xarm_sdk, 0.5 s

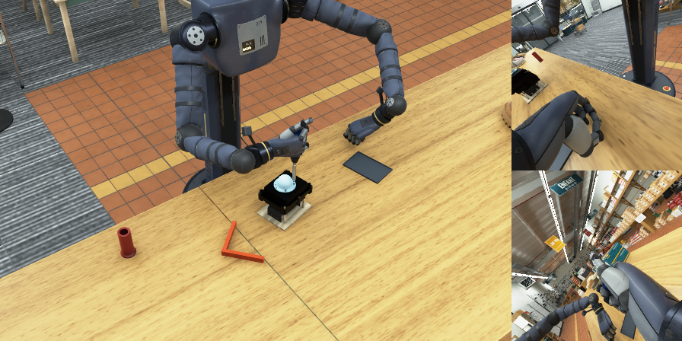R 556 -135 323, -41 91 11, 91 39 13, 0, tips 68 94 79, 22 37 75, 5 29 65, -11 28 64, -28 40 74. L 457 214 16, -20 6 -98, 43 90 -4, 0, tips 18 -41 106, 19 -54 108, 7 -44 66, -10 -42 59, -22 -41 53. Base. Camera 1607 -1094 1415, -60 44 -67, 60 80 -1
right.set_servo_cartesian([555.9, -134.7, 323.3, 48.9, -80.4, -115.1])
right.set_gripper_position(0)
right.move_thumb(67.8, 93.9, 79.2)
right.move_index(21.7, 37.0, 75.0)
right.move_middle(5.5, 29.4, 65.4)
right.move_ring(-11.2, 28.1, 64.4)
right.move_little(-27.9, 40.2, 74.2)
left.set_servo_cartesian([456.7, 214.2, 16.3, -177.9, -11.6, 153.8])
left.set_gripper_position(0)
left.move_thumb(18.0, -40.9, 105.9)
left.move_index(18.8, -53.6, 107.9)
left.move_middle(6.6, -44.4, 66.0)
left.move_ring(-10.0, -41.5, 58.8)
left.move_little(-21.5, -40.6, 53.3)
base.move(0.0, 0.0, 0.0)

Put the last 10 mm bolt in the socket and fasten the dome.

right.set_servo_cartesian([555.7, -134.1, 329.9, 50.6, -80.6, -116.7])
right.move_thumb(63.8, 96.0, 79.7)
right.move_index(22.2, 37.5, 70.5)
right.move_middle(5.4, 31.0, 60.3)
right.move_ring(-10.8, 29.9, 60.3)
right.move_little(-28.1, 40.3, 71.4)
left.set_servo_cartesian([459.4, 210.4, 38.2, -178.7, -11.0, 160.1])
left.move_thumb(17.9, -43.0, 103.9)
left.move_index(19.0, -51.8, 106.9)
left.move_middle(6.6, -44.6, 66.1)
left.move_ring(-10.4, -41.0, 59.3)
left.move_little(-21.3, -40.6, 53.3)
